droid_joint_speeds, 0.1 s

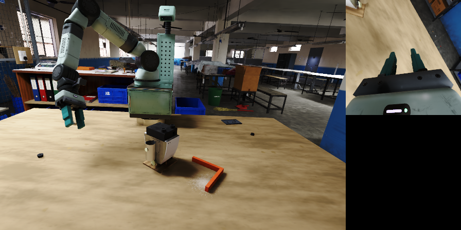R joints 60 50 27 111 69 25 -2, 481 -225 161, 60 39 -70, 80 -38 47, 40. Camera 1076 125 413, -95 1 -32, 0 100 4

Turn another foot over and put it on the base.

[-0.09, 0.22, -0.48, -0.52, -0.38, 0.64, 0.94, 0.60]
